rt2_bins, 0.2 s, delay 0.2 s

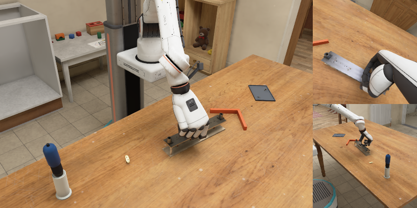R 600 -286 52, -29 17 -94, 94 -13 -31, 0, tips 25 56 154, 26 76 157, 9 63 93, -14 59 83, -30 58 75. Base. Camera 1113 -949 717, -61 58 -55, 68 73 1

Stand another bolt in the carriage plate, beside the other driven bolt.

0 128 128 127 128 128 128 254 128 128 128 128 128 128 128 128 128 128 128 128 128 128 128 128 128 128
